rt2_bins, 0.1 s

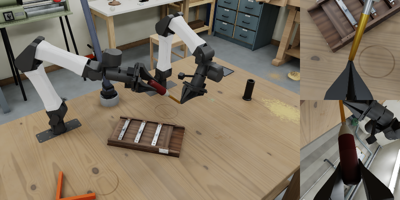R 322 59 237, 65 74 -17, -58 63 52, 35. L 343 201 108, 5 -50 -86, -99 5 -9, 2. Camera 1027 -464 782, -67 47 -58, 59 81 -2

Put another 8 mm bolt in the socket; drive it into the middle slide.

0 128 128 128 128 128 128 153 128 128 128 128 128 128 197
